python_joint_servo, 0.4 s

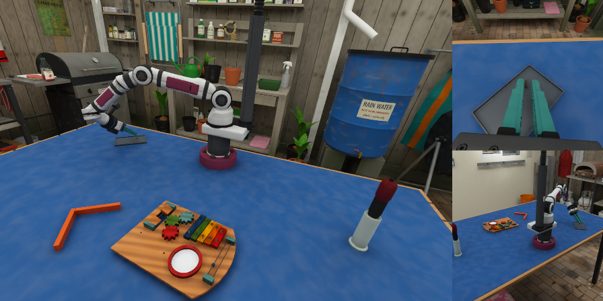R joints 68 71 61 -75 97 -68, 7 -470 45, -78 6 -62, 11 99 -5, 11. Camera 786 292 485, -85 -28 -46, -34 94 7
arm.servo_j([1.183, 1.237, 1.065, -1.316, 1.701, -1.190])
arm.gripper.move(0.011)

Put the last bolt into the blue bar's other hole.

arm.servo_j([1.154, 1.278, 1.081, -1.373, 1.672, -1.209])
